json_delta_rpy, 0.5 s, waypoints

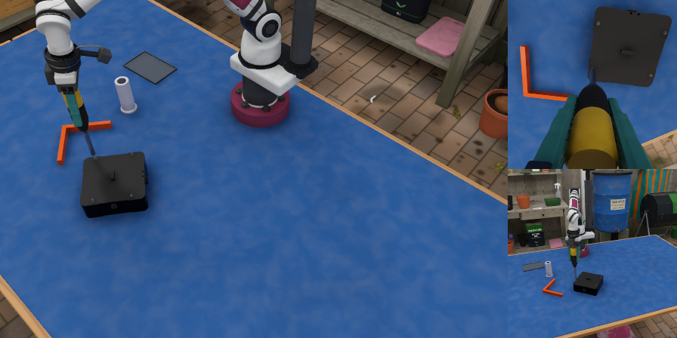R 464 -140 206, 8 -4 -100, 59 80 1, 36. Camera 776 697 961, -47 -44 -77, -68 73 0

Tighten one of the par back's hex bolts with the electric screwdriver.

{"arm": {"position": {"x": 0.2, "y": -0.2, "z": -11.4}, "grip": 0.00}}
